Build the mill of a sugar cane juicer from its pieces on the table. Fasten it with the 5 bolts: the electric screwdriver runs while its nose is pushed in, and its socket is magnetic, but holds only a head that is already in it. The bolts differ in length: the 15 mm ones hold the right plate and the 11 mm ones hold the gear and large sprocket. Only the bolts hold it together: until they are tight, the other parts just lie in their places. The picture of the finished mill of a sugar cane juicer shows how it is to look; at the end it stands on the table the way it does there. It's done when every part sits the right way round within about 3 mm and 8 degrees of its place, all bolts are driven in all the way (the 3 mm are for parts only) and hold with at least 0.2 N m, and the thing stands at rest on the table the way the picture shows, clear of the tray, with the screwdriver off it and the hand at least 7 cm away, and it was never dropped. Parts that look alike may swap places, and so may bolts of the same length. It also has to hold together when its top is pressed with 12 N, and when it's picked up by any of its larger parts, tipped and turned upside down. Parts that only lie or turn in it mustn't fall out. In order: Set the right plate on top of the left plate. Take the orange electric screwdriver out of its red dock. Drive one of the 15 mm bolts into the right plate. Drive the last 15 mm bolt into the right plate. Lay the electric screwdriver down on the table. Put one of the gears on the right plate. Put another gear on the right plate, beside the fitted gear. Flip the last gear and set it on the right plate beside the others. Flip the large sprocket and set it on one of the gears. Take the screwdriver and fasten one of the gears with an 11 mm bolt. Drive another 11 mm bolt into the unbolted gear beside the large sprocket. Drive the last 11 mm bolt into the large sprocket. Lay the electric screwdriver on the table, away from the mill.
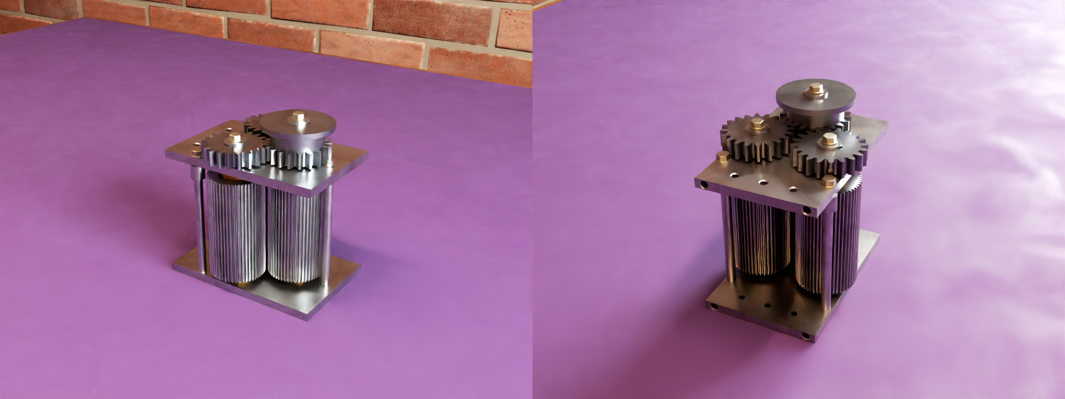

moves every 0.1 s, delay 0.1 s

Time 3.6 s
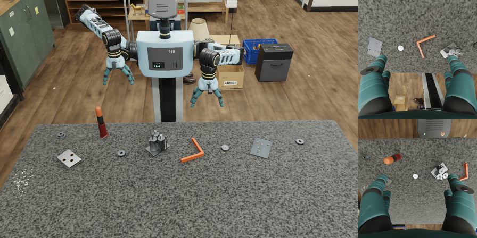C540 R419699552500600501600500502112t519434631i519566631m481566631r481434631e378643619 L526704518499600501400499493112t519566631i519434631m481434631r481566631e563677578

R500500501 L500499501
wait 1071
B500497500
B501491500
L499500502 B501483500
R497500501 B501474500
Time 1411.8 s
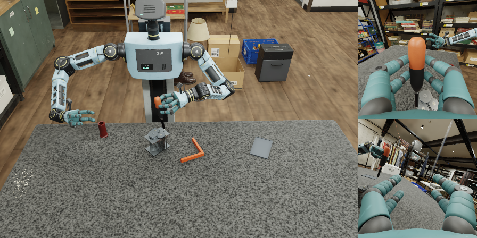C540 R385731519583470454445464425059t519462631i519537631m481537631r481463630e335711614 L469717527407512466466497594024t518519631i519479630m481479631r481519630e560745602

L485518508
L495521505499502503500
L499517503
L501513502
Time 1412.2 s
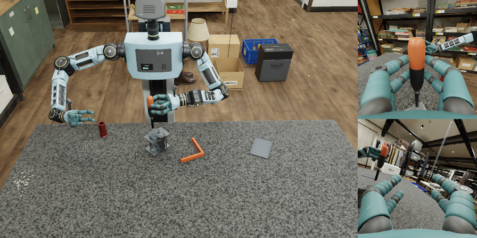C540 R385731519583470454445464425059t519462631i519537631m481537631r481463630e335711614 L461721530404502473473496596024t519519631i519479630m481479631r481519630e553751605

L501508502
L501504501
hold
hold
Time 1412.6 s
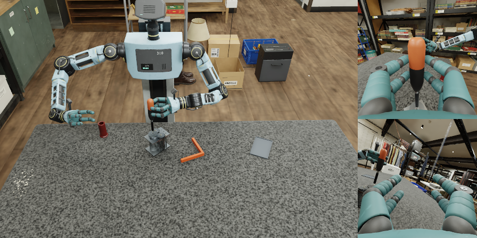C540 R385731519583470454445464425059t519462631i519537631m481537631r481463630e335711614 L461724530404502473473496596024t519519631i519479630m481479631r481519630e552752606

hold
hold
hold
hold
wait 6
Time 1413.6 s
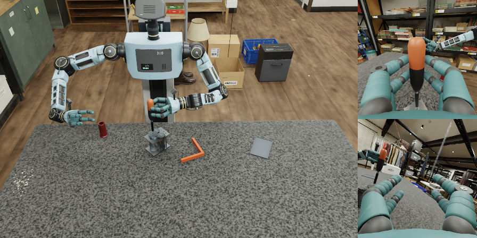C540 R385731519583470454445464425059t519462631i519537631m481537631r481463630e335711614 L461724530404502473473496596024t519519631i519479630m481479631r481519630e552752606

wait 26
Lt500477491
hold
hold
Lt500477490
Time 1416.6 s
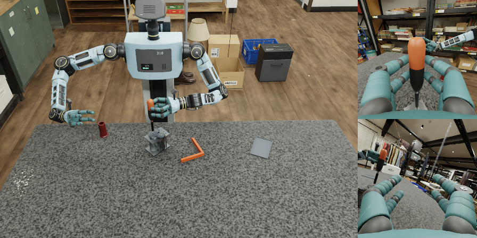C540 R385731519583470454445464425059t519462631i519537631m481537631r481463630e335711614 L461724530404502473473496596024t519519631i519479630m481479631r481519630e552752606

hold
hold
hold
hold
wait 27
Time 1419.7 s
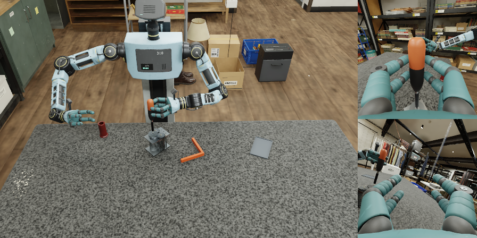C540 R385731519583470454445464425059t519462631i519537631m481537631r481463630e335711614 L461724530404502473473496596024t519519631i519479630m481479631r481519630e552752606

hold
hold
hold
hold
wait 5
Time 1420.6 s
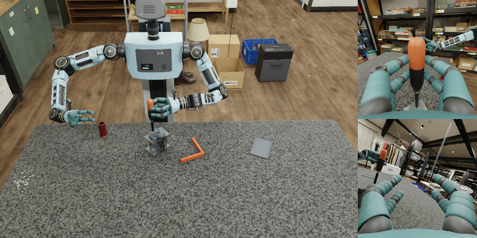C540 R385731519583470454445464425059t519462631i519537631m481537631r481463630e335711614 L461724530404502473473496596024t519519631i519479630m481479631r481519630e552752606

hold
hold
hold
hold
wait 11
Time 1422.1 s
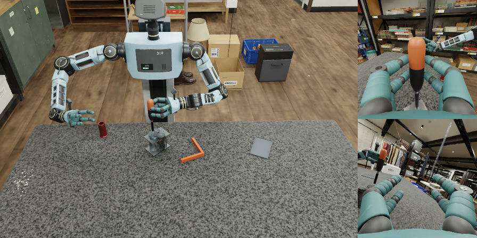C540 R385731519583470454445464425059t519462631i519537631m481537631r481463630e335711614 L461724530404502473473496596024t519519631i519479630m481479631r481519630e552752606

hold
hold
hold
hold
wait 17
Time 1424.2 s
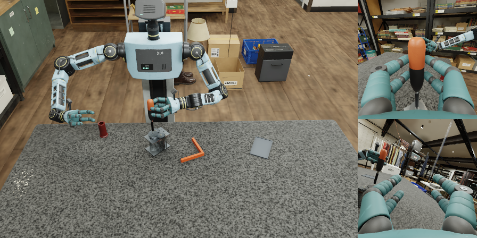C540 R385731519583470454445464425059t519462631i519537631m481537631r481463630e335711614 L461724530404502473473496596024t519519631i519479630m481479631r481519630e552752606

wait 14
Lm500537480
hold
hold
hold
hold
hold
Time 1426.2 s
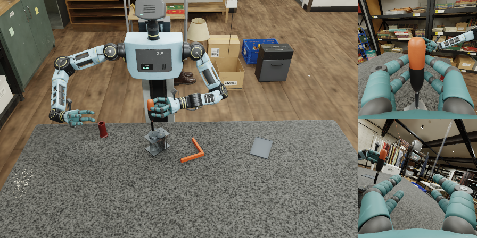C540 R385731519583470454445464425059t519462631i519537631m481537631r481463630e335711614 L461724530404502473473496596024t519519631i519479630m481479631r481519630e552752606

hold
hold
hold
hold
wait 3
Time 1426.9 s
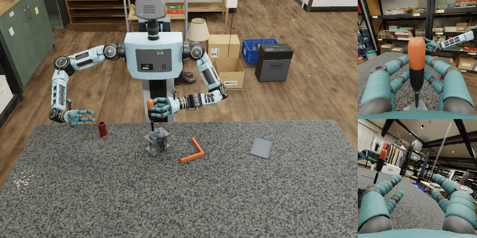C540 R385731519583470454445464425059t519462631i519537631m481537631r481463630e335711614 L461724530404502473473496596024t519519631i519479630m481479631r481519630e552752606

hold
hold
hold
Lr500465480
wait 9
L501500501
L500501501
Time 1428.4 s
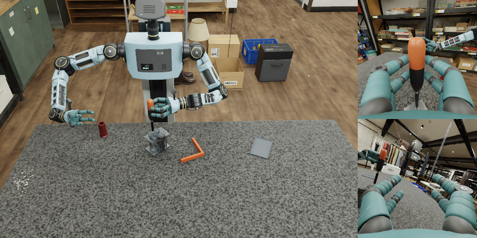C540 R385731519583470454445464425059t519462631i519537631m481537631r481463630e335711614 L461724530404502473473496596024t519519631i519479630m481479631r481519630e552752606

L500503501
L500503502
L501502502
hold
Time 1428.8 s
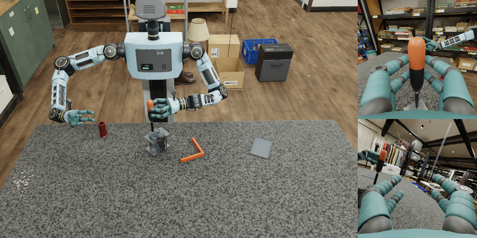C540 R385731519583470454445464425059t519462631i519537631m481537631r481463630e335711614 L461726530404502473473496596024t519519631i519479630m481479631r481519630e552752606

hold
hold
hold
L501499501
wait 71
Lm501537479
hold
hold
hold
hold
hold
L501500501
L501501501
L501502501
hold
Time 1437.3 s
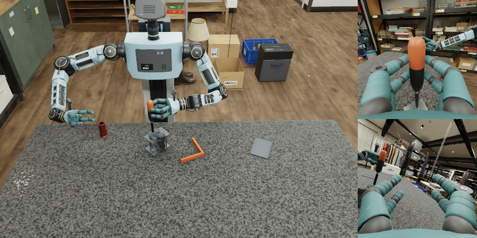C540 R385731519583470454445464425059t519462631i519537631m481537631r481463630e335711614 L461726530404502473473495596024t519519631i519479630m481479631r481519630e552752606

L501501501
L501502501
hold
hold
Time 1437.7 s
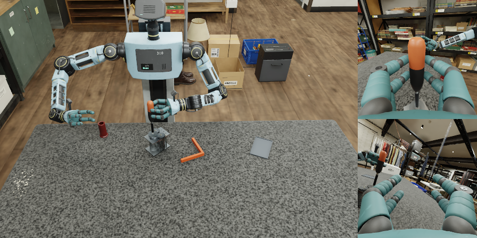C540 R385731519583470454445464425059t519462631i519537631m481537631r481463630e335711614 L461727530404502473473496596024t519519631i519479630m481479631r481519630e552753607

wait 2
Lr501465480
Li501536480m501537479r501465480
Li501536480m501537479r501465480
Li501536480m501537479r501465480
Li501536480m501537479r501465480
Li501536480m501537479r501465480
Li501536480m501537479r501465480
Li501536480m501537479r501465480
Li501536480m501537479r501465480
Li501536480m501537479r501465480
Li501536480m501537479r501465480
Li501536480m501537479r501465480
Li501536480m501537479r501465480
Li501536480m501537479r501465480
Li501536480m501537479r501465480
Li501536480m501537479r501465480
Li501536480
Li501536480
Li501536480
Li501536480
Li501536480
Li501536480
Li501536480
Li501536480
Li501536480
Li501536480
Li501536480
Li501536480
Li501536480
Li501536480
Li501536480
Li501536480
Li501536480
Li501536480
Li501536480
Li501536480
Li501536480
Li501536480
Li501536480
Li501536480
Li501536480
Li501536480
Li501536480
Li501536480
Li501536480
Li501536480
Li501536480
Li501536480
Li501536480
Li501536480
Li501536480
Li501536480
Li501536480
Li501536480
Li501536480
Li501536480r501465481
L501500501i501536480r501465481
L501501502i501536480
L501502502i501536480
L501502502i501536480
